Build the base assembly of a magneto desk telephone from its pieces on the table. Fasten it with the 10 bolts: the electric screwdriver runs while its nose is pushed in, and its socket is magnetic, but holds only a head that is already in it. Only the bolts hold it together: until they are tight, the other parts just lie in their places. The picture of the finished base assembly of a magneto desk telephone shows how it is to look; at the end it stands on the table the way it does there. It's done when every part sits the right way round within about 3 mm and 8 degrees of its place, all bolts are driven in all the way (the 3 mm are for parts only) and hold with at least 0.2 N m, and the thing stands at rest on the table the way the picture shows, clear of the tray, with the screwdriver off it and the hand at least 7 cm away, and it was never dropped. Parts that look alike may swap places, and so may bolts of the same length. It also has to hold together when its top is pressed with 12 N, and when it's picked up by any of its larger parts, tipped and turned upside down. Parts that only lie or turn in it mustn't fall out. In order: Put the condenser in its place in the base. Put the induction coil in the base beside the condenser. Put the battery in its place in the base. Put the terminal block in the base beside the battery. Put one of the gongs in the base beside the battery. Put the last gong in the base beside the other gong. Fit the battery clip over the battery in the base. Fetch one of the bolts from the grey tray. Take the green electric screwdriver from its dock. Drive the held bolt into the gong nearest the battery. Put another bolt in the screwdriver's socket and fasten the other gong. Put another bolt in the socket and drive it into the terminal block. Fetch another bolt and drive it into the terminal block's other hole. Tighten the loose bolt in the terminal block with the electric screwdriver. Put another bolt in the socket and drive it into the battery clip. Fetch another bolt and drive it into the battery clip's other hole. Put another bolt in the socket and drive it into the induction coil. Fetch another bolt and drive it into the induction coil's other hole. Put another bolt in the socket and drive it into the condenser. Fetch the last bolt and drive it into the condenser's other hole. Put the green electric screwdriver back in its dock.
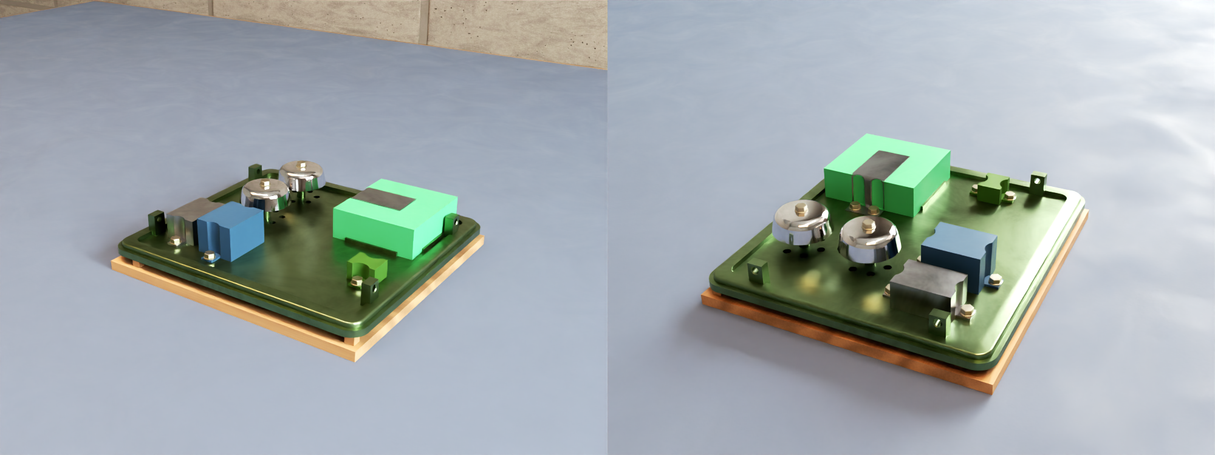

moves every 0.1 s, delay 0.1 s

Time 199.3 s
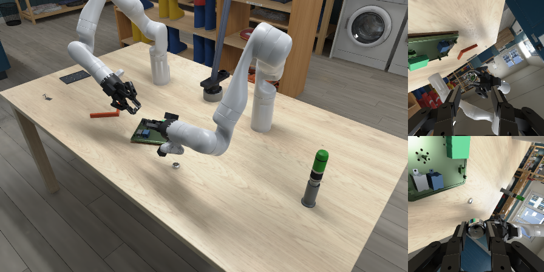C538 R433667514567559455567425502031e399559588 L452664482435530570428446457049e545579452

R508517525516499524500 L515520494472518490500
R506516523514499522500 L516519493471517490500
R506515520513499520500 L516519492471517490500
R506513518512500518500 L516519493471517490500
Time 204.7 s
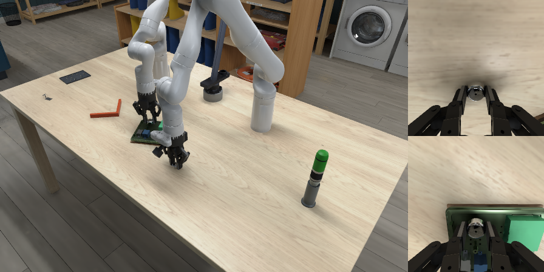C538 R441699539500600501599500483031e463557581 L473704473500600500424500565031e509558496

hold
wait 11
Re510504499
hold
R500501500
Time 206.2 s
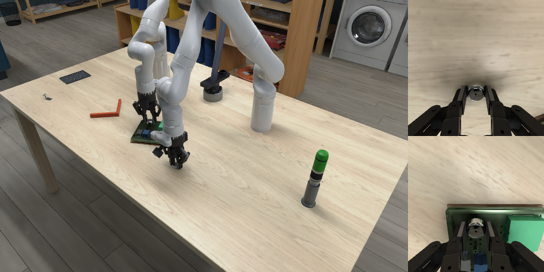C538 R441699539500600501599500483031e464558581 L473704473500600500424500565031e509558496

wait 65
R500501500500500500515
R500501500500500500510
hold
hold
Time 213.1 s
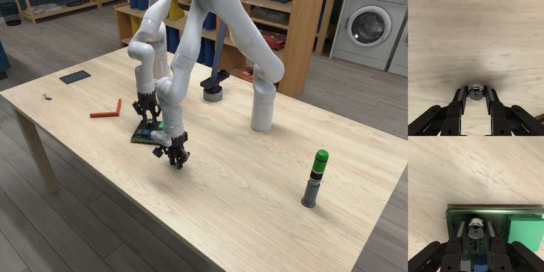C538 R441699539500600501599500483041e466558581 L473704473500600500424500565031e509558496

R500498500 L500499500
R500492500 L500492500
R499483500500500500496 L499484501
R493475502500498500500 L495474506500498500500
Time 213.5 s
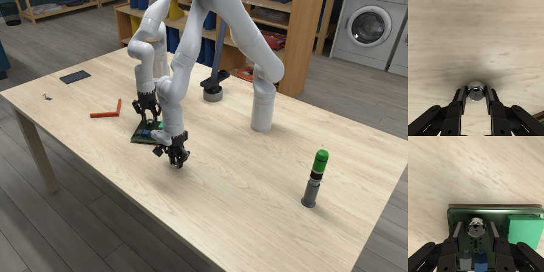C538 R440698539500600501599500483041e465558582 L474703473500600501424500565031e509557496

R483472507500496500500 L491471515500496500500
R470479514500493500500 L482475527499493500500
R459490519501490500500 L477485538500490499500
R453497521501488500500 L473491544500488498500
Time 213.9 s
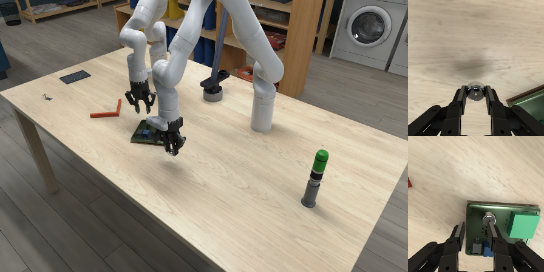C538 R431687543500600501600500491037e461551589 L468692481499600500419499559031e513551504

R453498520500488500500 L472493543500488499500
R452499521500488501500 L472494544500488499500
R452500521500488501500 L473494545500488499500
R452500520500488500500 L472494545500488499500
